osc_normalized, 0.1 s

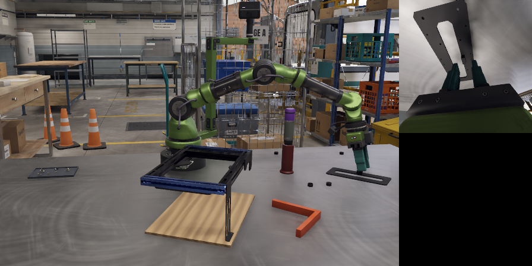R 565 268 33, 26 0 -97, 0 100 0, 30. Camera 859 -1052 431, -58 78 -22, 80 60 0

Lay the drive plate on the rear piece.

[0.000, 0.000, -0.023, 0.000, 0.000, 0.000, 0.36]
